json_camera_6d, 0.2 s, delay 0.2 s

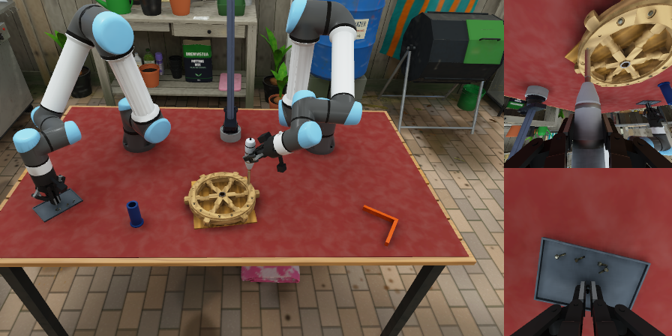R -738 115 1312, -5 75 66, -46 57 -68, 6. L -1 -49 1286, -66 20 73, -56 52 -65, 37. Camera 1001, 4 -76 -65
{"right": {"position": [-0.738, 0.115, 1.312], "rotation": [0.885, 0.339, -0.318, -0.463, 0.571, -0.678], "gripper": 0.006}, "left": {"position": [-0.001, -0.049, 1.286], "rotation": [0.506, 0.833, 0.226, -0.561, 0.517, -0.646], "gripper": 0.037}}

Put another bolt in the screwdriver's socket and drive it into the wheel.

{"right": {"position": [-0.738, 0.115, 1.312], "rotation": [0.885, 0.339, -0.318, -0.463, 0.571, -0.678], "gripper": 0.021}, "left": {"position": [-0.001, -0.050, 1.286], "rotation": [0.505, 0.833, 0.227, -0.561, 0.516, -0.647], "gripper": 0.027}}
